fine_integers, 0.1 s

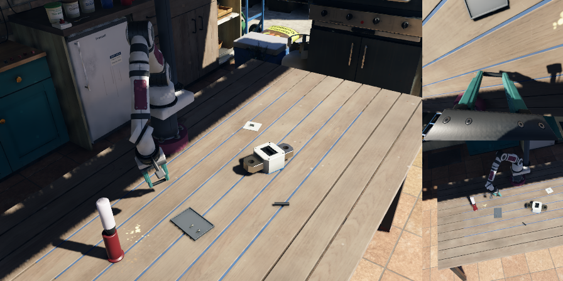R 196 -244 66, -18 30 -94, -51 -84 -17, 45. Camera 943 -900 860, -52 65 -56, 80 60 -4
19611,-24441,6621,-27737,7380,3689,4497

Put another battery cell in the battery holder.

22169,-20342,7227,-28377,4432,3348,3914
